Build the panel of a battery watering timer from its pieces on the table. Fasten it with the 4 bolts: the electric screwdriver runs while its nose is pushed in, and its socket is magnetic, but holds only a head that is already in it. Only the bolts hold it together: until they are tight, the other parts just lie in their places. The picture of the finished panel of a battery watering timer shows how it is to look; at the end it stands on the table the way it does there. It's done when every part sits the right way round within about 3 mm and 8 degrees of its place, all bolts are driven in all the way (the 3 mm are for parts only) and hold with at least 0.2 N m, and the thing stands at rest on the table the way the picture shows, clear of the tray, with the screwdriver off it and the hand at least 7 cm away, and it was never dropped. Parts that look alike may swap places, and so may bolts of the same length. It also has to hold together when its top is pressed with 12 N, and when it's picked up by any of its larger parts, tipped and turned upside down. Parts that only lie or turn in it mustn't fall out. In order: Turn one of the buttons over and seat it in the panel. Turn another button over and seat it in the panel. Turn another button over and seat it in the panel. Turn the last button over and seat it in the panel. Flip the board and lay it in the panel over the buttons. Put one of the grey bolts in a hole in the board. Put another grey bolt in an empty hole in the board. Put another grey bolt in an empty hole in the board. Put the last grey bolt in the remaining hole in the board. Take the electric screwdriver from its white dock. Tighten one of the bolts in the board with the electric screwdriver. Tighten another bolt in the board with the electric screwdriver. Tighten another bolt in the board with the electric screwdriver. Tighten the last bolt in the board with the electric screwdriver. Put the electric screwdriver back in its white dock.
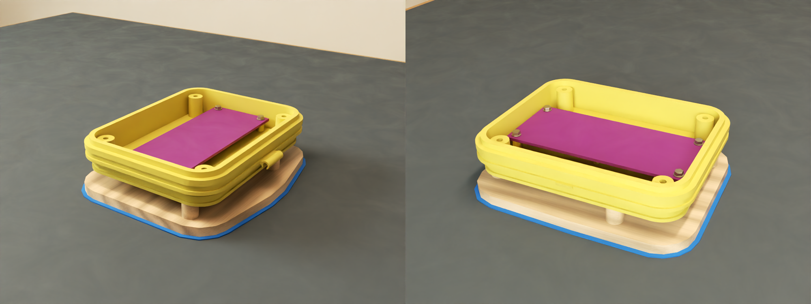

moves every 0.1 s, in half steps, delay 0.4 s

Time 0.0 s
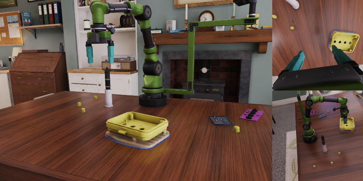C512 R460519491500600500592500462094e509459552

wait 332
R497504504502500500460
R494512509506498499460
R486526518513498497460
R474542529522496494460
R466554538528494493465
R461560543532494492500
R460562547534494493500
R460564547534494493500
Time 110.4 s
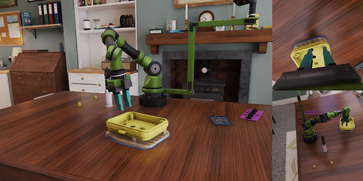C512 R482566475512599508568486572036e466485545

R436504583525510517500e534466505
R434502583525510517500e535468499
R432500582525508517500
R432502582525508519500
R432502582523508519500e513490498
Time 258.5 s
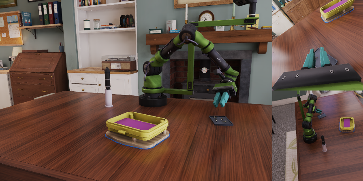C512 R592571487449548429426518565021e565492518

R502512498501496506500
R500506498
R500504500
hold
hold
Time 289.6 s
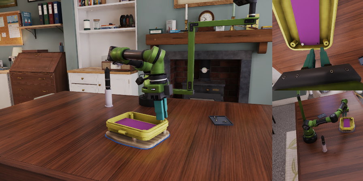C512 R527568444504600496549501587021e480509508

R591498545510498520500
R590500547511498518500
R591504545512498519500
R591510543512498519500e608508483
R590512541511498518500
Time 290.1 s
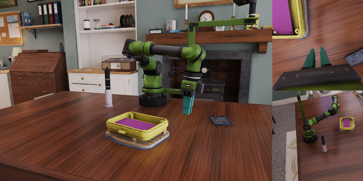C512 R553567457485599506547502588021e502504499

R590514541511498518500
R584518539509498516500
R572524537507498514500
R553532529506498511500
R539536520504498509500e554538507
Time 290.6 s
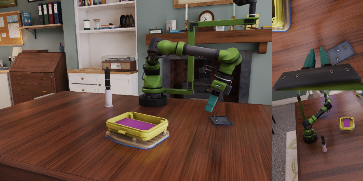C512 R578569470466593516545501589021e533505497

R524532513503498505500
R513522507502500502500
R504512503
R502508500
R500504500
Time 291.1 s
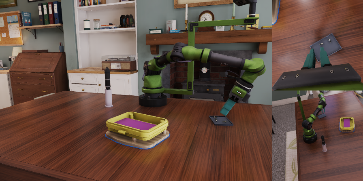C512 R594577478455587521543500590021e552513499

hold
hold
hold
hold
hold
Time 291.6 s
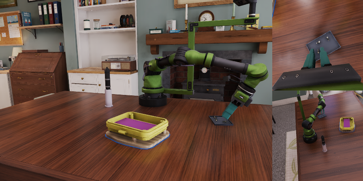C512 R595580478455586522543500590021e553515499

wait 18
R500508502
R498518502
R495520503
R495518503500498500500
R496514501
R498508502
hold
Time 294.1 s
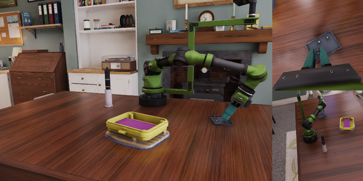C512 R595582479455587521543500590021e552516498

R500500500
R500500500500500500497
hold
hold
hold
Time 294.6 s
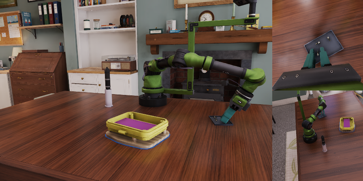C512 R594585479455587521543500591021e551517498

R500500500500500500497
hold
R500500500500500500497
hold
R500500500500500500497
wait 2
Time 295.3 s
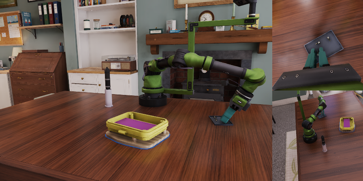C512 R594585479455587521543500591011e551517498

hold
R500500500500500500497
hold
hold
hold
hold
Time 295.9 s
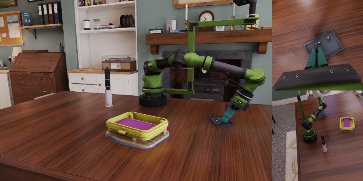C512 R594585479455587521543500591009e551517498

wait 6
R500492500
R500482500
R487476493500498500500
R468474485500492500500
R444480476500488500500
R420490470500484500500e431478486
R407496465500482500500
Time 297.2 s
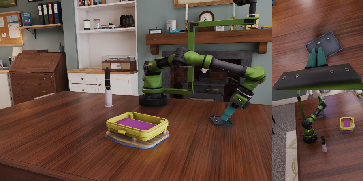C512 R593582479454587521542500591009e550514498

R402498462500480500500
R402504462502480500500
R406510462502482500500e429490500
R420516470500484502500
R443520478500488502500
